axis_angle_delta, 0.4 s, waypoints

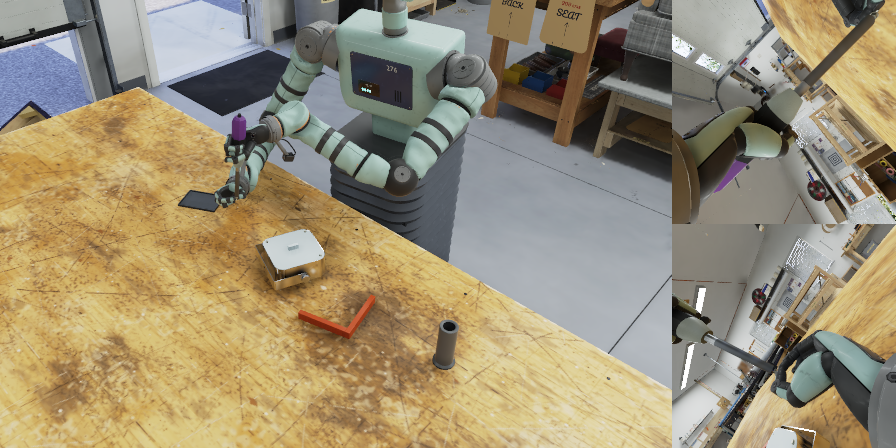R 542 -151 149, 36 89 27, 93 -37 0, 0, tips 15 33 90, 16 43 92, 6 36 59. L 582 -111 304, 94 32 -9, -33 94 -9, 0, tips 30 -55 86, 17 -30 59, 5 -29 59. Base. Camera 1424 748 1026, -65 -45 -61, -56 83 0

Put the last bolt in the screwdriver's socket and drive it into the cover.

right position: 0.0 0.0 0.0; thumb: 0.0 0.1 -0.1; index: 0.0 -0.2 -0.1; middle: 0.0 0.0 0.0
left position: -0.1 0.0 0.4; rotation: -0.47 0.87 0.13 0.2; thumb: -0.2 -0.6 -0.3; index: 0.1 -0.9 -1.5; middle: 0.0 -0.9 -1.1
base: 0.0 0.0 0.0
